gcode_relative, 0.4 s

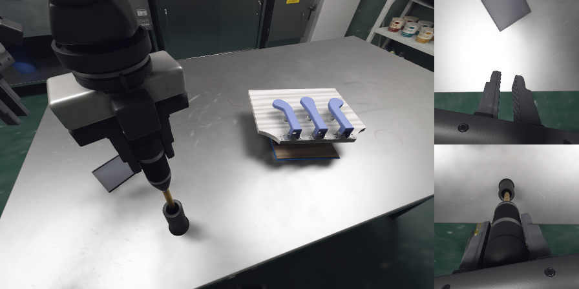R 291 72 1019, 1 0 -100, 47 -88 1, 37. L 429 350 994, 0 0 -100, -100 -1 0, 16. Base. Head -4 48. Camera 119 -5 1226, 67 -5 -74, -7 -100 0

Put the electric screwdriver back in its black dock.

T1 G91 G1 X0.4 Y0.6 Z-53.1 A0.0 B0.0 C0.0 S26.6
